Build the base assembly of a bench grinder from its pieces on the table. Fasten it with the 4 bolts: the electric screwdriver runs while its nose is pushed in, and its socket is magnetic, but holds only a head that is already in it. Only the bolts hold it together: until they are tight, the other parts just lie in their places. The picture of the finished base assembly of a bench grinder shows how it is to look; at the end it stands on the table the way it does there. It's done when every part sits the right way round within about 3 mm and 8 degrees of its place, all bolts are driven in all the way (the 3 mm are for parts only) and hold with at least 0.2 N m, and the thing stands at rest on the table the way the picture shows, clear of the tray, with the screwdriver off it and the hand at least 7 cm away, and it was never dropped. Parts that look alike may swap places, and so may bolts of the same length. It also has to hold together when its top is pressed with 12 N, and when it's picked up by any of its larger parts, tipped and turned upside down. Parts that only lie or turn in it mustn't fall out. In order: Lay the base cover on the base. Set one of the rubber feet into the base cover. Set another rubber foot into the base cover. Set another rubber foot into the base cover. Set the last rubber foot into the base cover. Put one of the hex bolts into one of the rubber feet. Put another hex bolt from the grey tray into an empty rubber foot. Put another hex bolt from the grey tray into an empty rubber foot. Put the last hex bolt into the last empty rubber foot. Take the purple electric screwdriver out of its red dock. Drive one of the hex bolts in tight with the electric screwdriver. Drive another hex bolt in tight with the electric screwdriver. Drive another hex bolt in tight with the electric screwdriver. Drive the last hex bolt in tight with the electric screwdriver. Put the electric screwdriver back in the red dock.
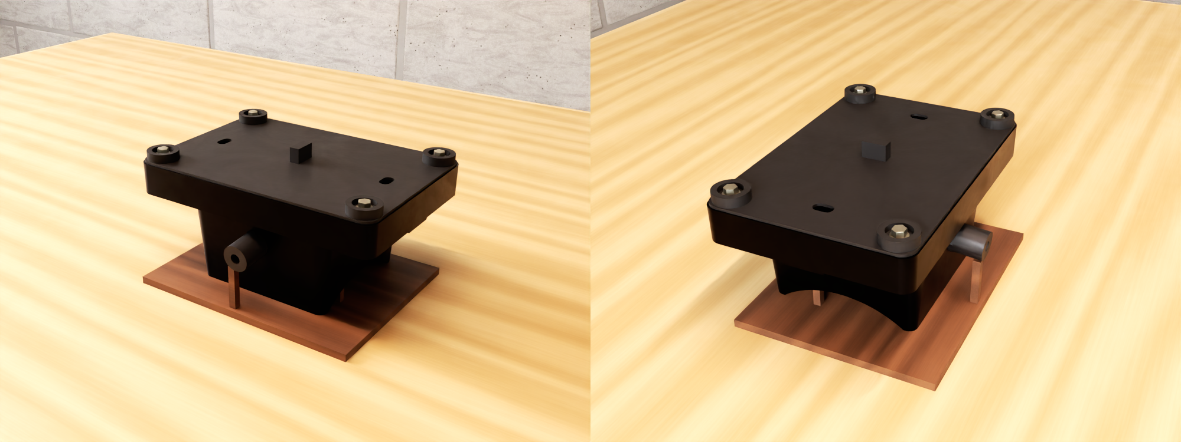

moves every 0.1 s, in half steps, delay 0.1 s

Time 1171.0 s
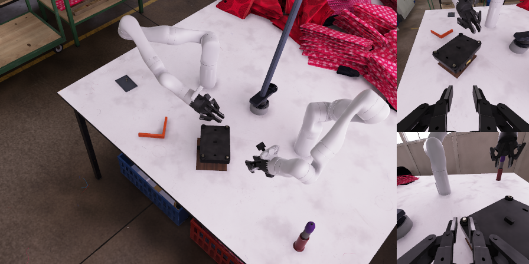C552 R537856559582536455448511415021e425790646 L569844489456567560581500559037e654740475

R454490535532520507500e560374542
R454492535531522504500
R456492536533520500500
R455492534534520499500
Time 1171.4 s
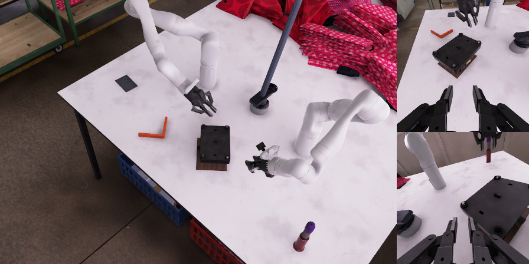C552 R528854567573550453435527429021e437765655 L569844489457567560581500559037e654740475

R453492533534520499500
R455492534533520496500
R457492535534520494500
R455494534532520493500
